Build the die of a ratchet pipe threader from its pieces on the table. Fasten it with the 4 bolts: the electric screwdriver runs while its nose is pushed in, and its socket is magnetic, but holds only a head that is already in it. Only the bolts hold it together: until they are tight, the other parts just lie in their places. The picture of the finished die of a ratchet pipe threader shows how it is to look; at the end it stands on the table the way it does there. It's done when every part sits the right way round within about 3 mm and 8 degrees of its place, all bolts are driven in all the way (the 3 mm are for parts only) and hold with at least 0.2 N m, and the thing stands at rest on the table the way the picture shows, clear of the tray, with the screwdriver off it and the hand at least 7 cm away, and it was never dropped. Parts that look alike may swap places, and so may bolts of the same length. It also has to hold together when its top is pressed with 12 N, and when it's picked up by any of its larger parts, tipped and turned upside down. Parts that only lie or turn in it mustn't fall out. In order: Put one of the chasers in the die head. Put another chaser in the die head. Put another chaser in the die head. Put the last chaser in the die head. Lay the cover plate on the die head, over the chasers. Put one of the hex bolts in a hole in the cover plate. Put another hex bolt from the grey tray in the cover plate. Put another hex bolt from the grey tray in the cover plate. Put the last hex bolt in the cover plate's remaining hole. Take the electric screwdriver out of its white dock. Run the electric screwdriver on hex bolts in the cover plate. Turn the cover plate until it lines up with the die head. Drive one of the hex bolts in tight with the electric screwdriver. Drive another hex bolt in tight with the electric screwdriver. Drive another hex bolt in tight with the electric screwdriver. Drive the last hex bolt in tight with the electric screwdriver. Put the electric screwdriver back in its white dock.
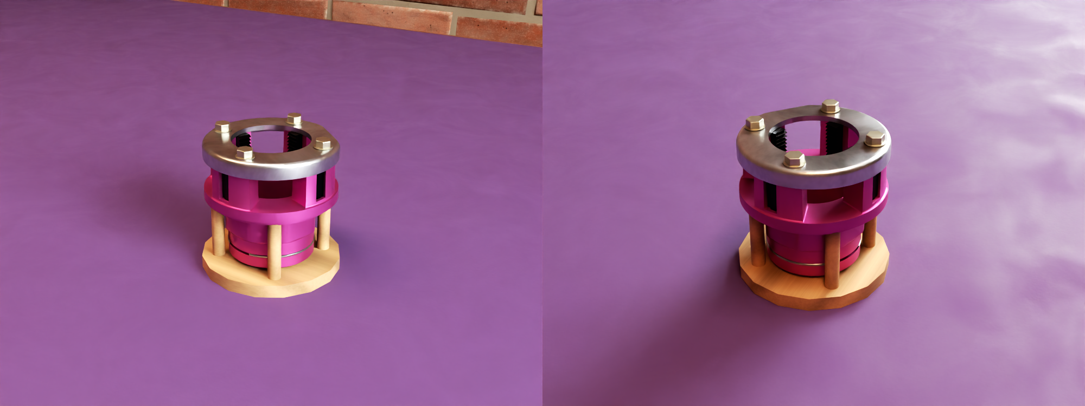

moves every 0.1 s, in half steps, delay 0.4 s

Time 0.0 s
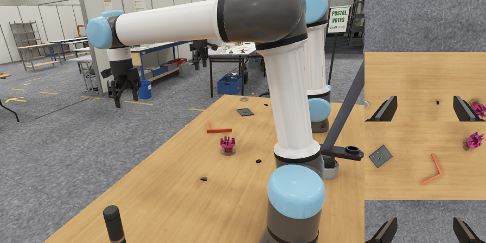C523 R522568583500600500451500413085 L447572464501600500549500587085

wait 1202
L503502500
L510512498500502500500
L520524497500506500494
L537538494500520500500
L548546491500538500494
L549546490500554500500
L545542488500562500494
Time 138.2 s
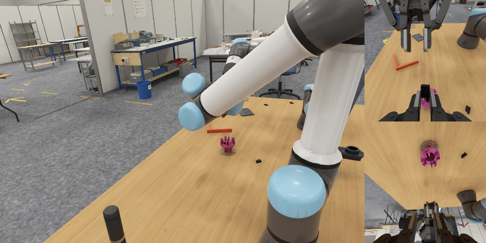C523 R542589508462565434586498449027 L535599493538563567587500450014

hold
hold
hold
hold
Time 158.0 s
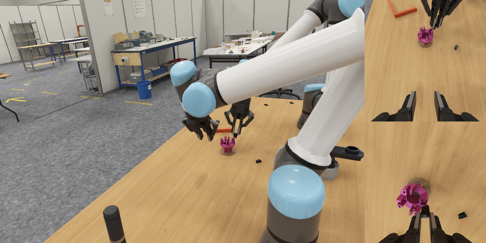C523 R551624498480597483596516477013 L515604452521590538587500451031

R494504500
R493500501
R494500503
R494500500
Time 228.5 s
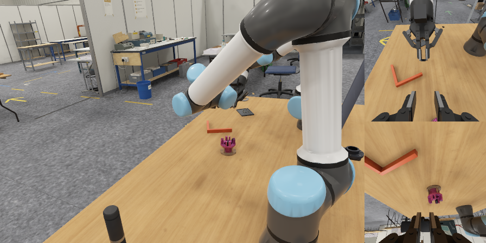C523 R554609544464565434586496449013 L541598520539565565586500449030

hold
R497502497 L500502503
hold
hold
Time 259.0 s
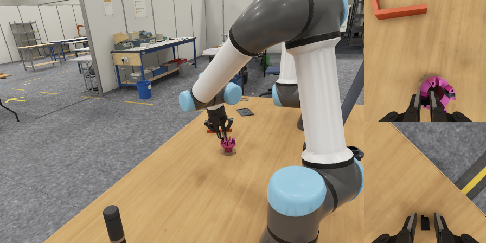C523 R672646647501600500597499524029 L537630504520597516594486468013

hold
L499502501
hold
L499500501
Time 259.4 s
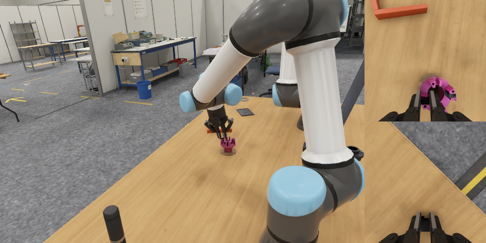C523 R673646647500600500597500524013 L537630504519597516594487468013

L500502500
hold
L501502501
hold
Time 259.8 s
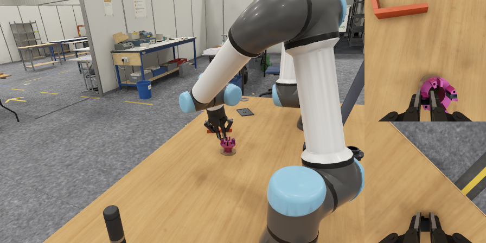C523 R673646647501600500597500524013 L536630504519597516594487468013

hold
hold
hold
hold
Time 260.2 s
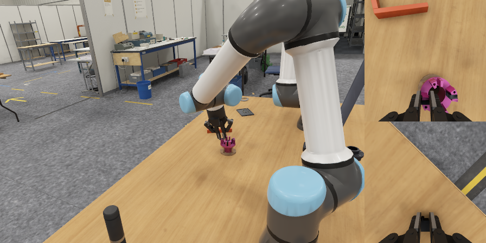C523 R673646647501600500597500524013 L536631504519597516594487468013

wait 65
L501500499500500500515
R493488499 L501500499500500500508
R486474497500498500500
R469464495499492501500
R449462489499482504500
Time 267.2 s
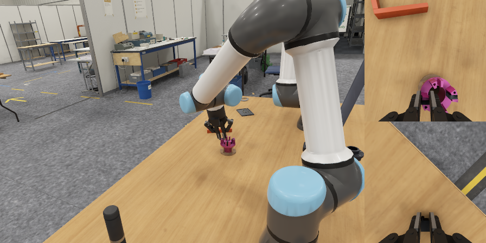C523 R673646647501600500597500524013 L536631504519597516594487468014

R431460482497470506500
R415462475496460507500
R408464468494450511500 L504498499
R408464465494442514500 L507494496
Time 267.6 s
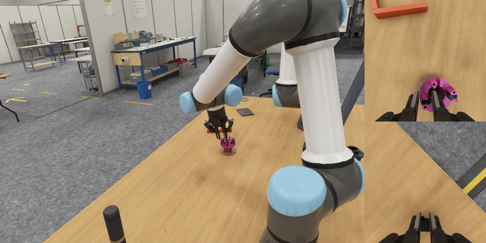C523 R667640647500600500596500528013 L537631504519597516594487468022

R413468465496438516500 L506488494
R418476467497436517500 L499482493
R423482467499434518500 L497486494
R430484465500436520500 L499494499
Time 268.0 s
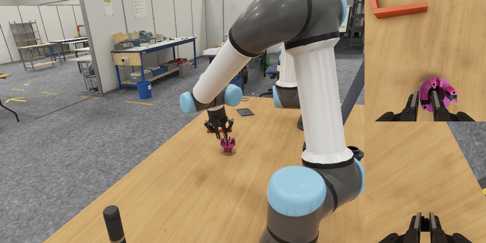C523 R649632640495600496581506558013 L537630503519597516594487468022

R432484464502436521500
R432482464502436521500
R432482461504436521500
R432482458506436523500
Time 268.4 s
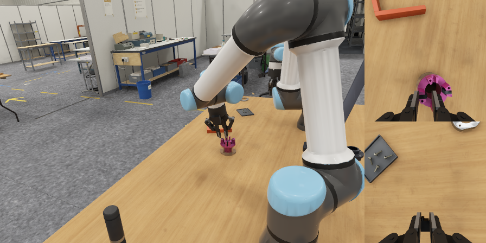C523 R631627633487599491543514589013 L537627502519597516594487468022

R435482453507438524500
R434480450507438524500
R436482451509438525500
R437484450510438527500
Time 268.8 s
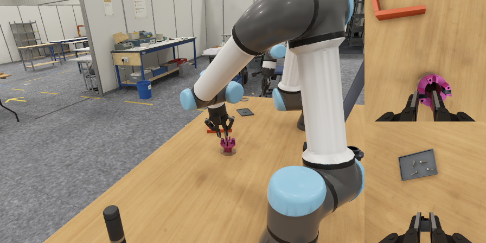C523 R617623624479597485494514599013 L537628502519597516594487468022

R437486450513440527500
R439486448513440527500
R440486447514440528500
R440488444516442530500
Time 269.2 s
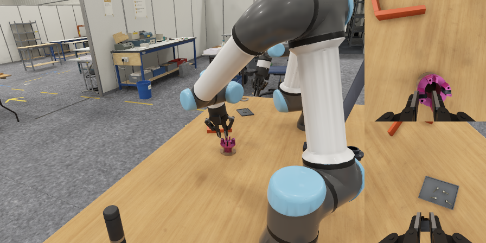C523 R602619613471593479448502585013 L537628502519597516594487468022

R444488443517444531500
R449488441517444531500
R450486440519444532500
R451484438520444534500
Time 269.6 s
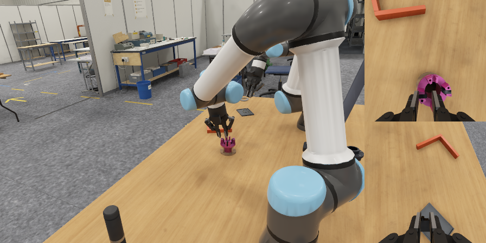C523 R589616602463589474417481553013 L537628502519597516594487468022

R453482440520446534500
R454482438523446534500
R456486437524448535500
R457488435524448538500
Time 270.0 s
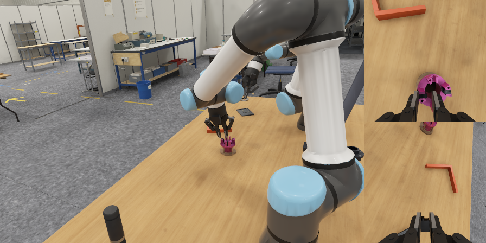C523 R578613588456584469410457510013 L537628502519597516594487468022

R458488434526450537500
R461486431527452538500
R463484430529452539500
R464488428529452539500
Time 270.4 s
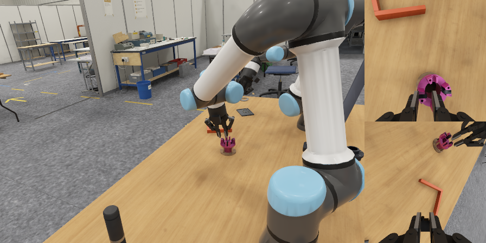C523 R568609574449578464428438467013 L537628502519597516594487468022

R464488425529454539500
R465486421530456541500 L499498499
R465486424533458541500 L494478494503504497500
R465488424533458541500 L487454490506508494500
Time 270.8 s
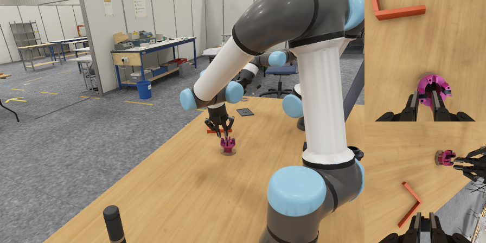C523 R559606559443571460466434433013 L537628502519597516594487468022

R468488421532460542500 L486434486515522490500
R472488414532462542500 L490426482528538483505
R475488408530464541500 L491422480535546478500
R478490408529468537504 L490424482538546478500
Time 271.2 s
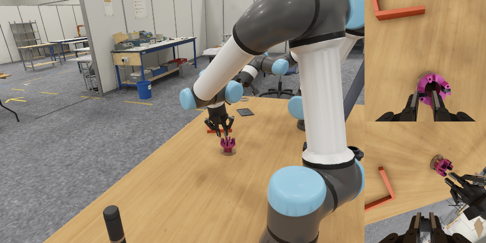C523 R552604542437564456509450414013 L536624501520596517593486466022

R482494412523474531500 L490426485539542483500
R484496420516482524500 L491426486538536484500
R487498431511488517500 L494436486530528487500
R490500439507490513500 L497448489520518491500
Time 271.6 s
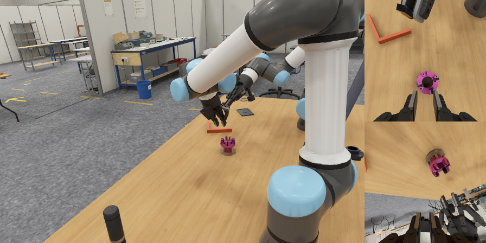C523 R546601523433557452544479413013 L534608498538588529578487439027

R491502455 L506472497510510496500
R493504468500498503500 L513496504
R496504482 L511506503
hold
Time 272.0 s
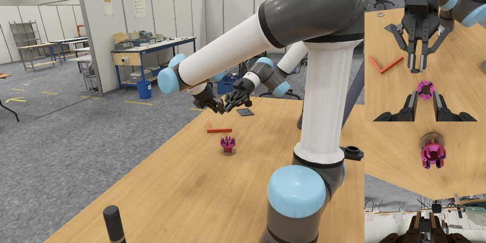C523 R543600506430552451557498418013 L532593494554575539561499420027

hold
hold
hold
hold
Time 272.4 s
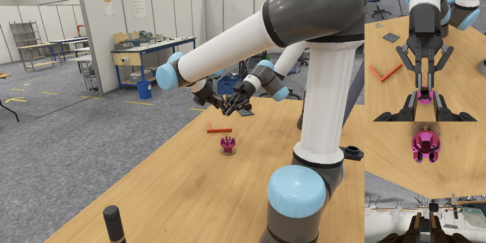C523 R542601500430551450558500419013 L534591494556573540558500419027

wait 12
L501500501500500500496
L504504504
L509510508499500499500
L513514510497500497500
L513512510499498496500
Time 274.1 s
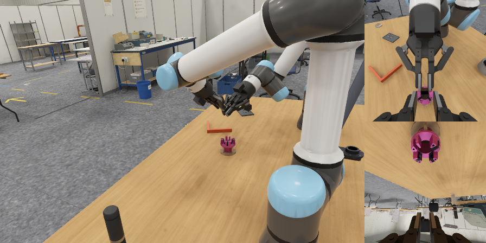C523 R542601500430551450558500419013 L534591494556573540558500419026

L509510508
L506508506499500499500
hold
hold
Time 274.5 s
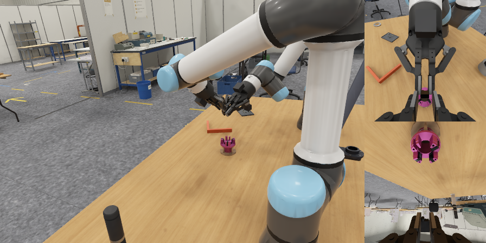C523 R542601500430551450558500419013 L536594496557573539558498419023

L500500500500500500487
hold
hold
L500500500500500500494
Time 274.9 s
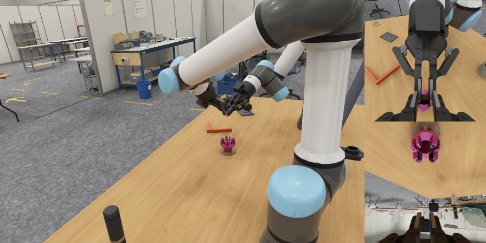C523 R542601500430551450558500419013 L537595497557572539558497419023

hold
hold
hold
hold
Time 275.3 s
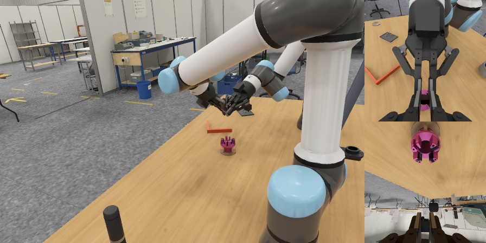C523 R542601500430551450558500419013 L537595497557572538558497419014

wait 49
R500500500500500500514
R500500500500500500511
hold
hold
R500498500
R507494504
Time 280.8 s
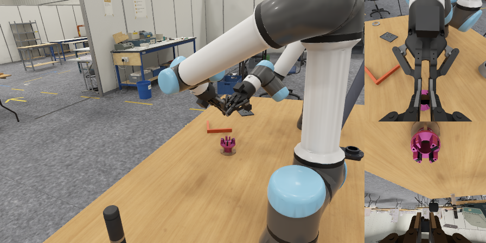C523 R542601500430551450558500419027 L537595497557572538558497419013

R514490508
R516488510
R516486513 L501502501
R521488530 L506510506
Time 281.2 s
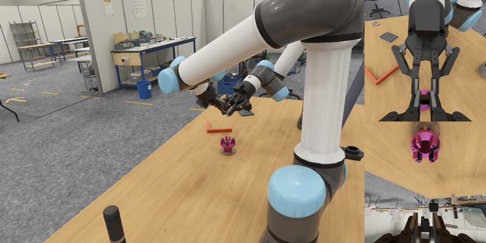C523 R542600500430551450558500419024 L537595497557572538558497419013

R530490546501500499500 L510522513500504506500
R536496566503500494500 L514532520499520518500
R536502580506500491500 L516536524496534533500
R535508590507502490500 L516538527493544541500
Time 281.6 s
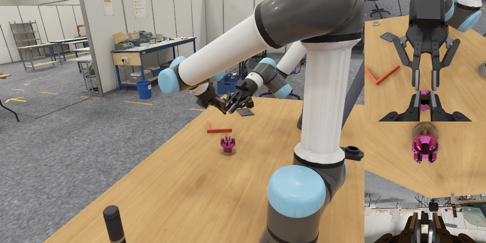C523 R545598503430551450558500419024 L538595498557572538558497419013

R535512593507502487500 L514536525492550543500
R532516593508502483500 L514536522488554538500
R531518594510502482500 L516536521486554534500
R532516599511502480500 L514540517482556530500
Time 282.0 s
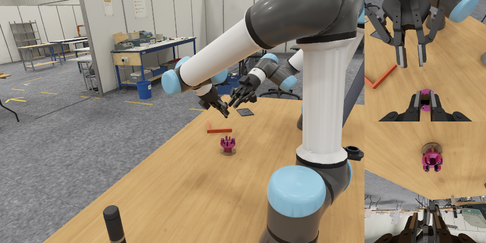C523 R553597519432554451558500419024 L541603502551582527542503409013

R532514599511502480506 L511540514480556526500
R533514600511502480500 L510544513480550520500
R535512602511502480511 L507544510482540516500
R535514602511502480500 L506538506489522509500
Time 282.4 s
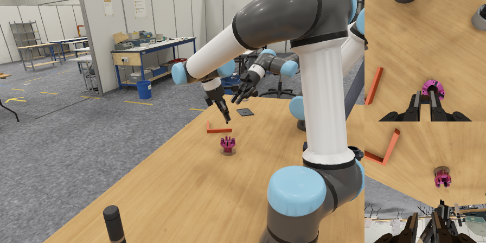C523 R560601540437563455557498418024 L544611507532595501501501400013

R533518603511502480504 L504530501497508503500
R532520604511502480500 L501518501
R532518604510504482507
R533520603510504482500
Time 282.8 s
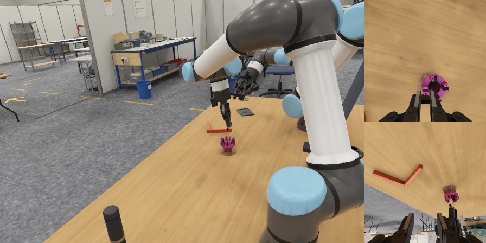C523 R567604561445574461555497417043 L546621509515597479468485406013

R536522603511502480506
R535522602513502481500
R532522599513504481506
R529526599513504481500
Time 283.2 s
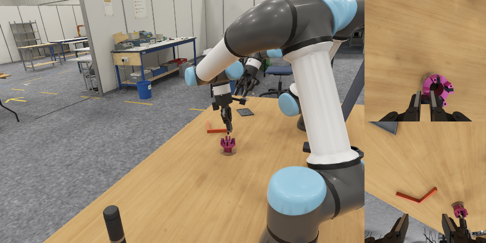C523 R574607584455583467553496415055 L546624509514597478467484407013

R528528600513504481506
R525530600513502481500
R524528599513502481512
R528528597513504481500
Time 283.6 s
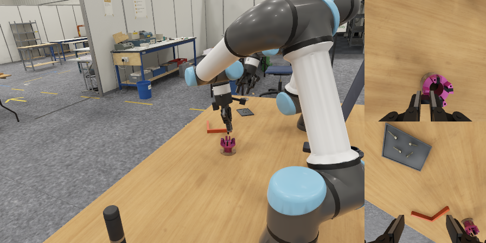C523 R582612605465590475550495414067 L546624509514597479467484407013

R531526597514504483500
R528528597513504484500
R526528599513504484500
R525530600514504483500
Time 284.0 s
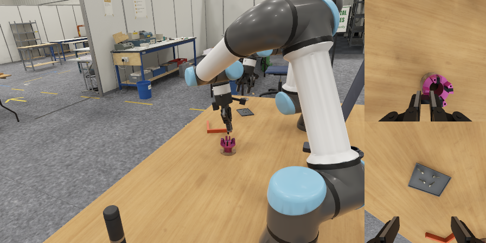C523 R588618627477596482548496413085 L546624509514597479467484407013

R522532600513504484500
R522536595511502486500
R522536589510502487500
R522534580508502491500
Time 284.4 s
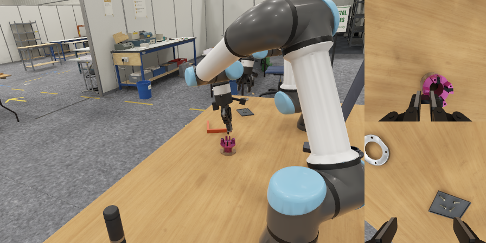C523 R594624648488599491545497411085 L546624509514597479467484407013

R523532570507502493500
R519532558
R512532545506500497500
R507530532
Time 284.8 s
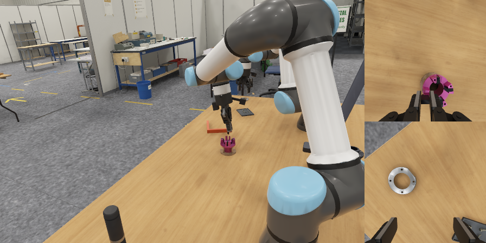C523 R599631668497600497544498410085 L546624509514597479467484407013

R503524520
R500516508
hold
hold
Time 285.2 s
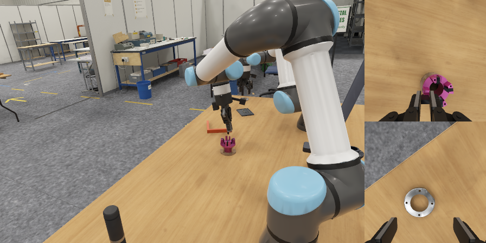C523 R603638679500600500543500410085 L546624509514597479467484407013

R500500500
hold
hold
hold
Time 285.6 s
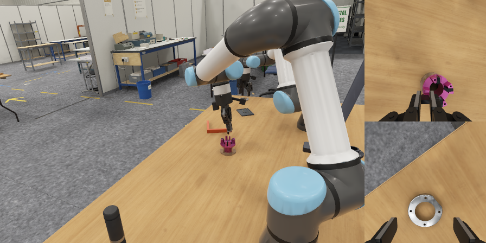C523 R603640681500600500543500410085 L546624509514597479467484407013

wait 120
R500500500500500500496
R500502500 L500502500
R500506500 L500506500500504500500
R500508500 L500508500
R500508503 L499508499
R500508503 L499506496
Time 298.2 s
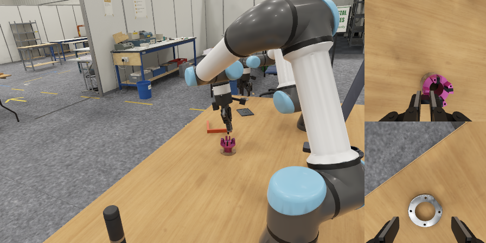C523 R603640681500600501543500410081 L546624509514597479467484407013

R500508500 L497502494
R500506500 L497500494
R500506500500502500500 L499500496
R501506499 L499502496
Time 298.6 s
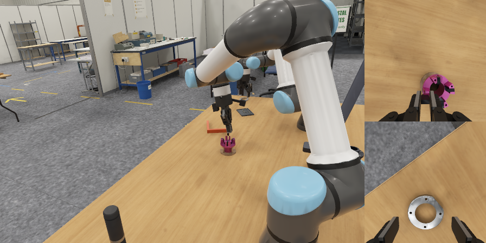C523 R603642681500600500543500410081 L546626509514597478465484408013

R500506500 L499502496
R500508500 L499504496
R501508499 L499506499
R501508499 L499508499
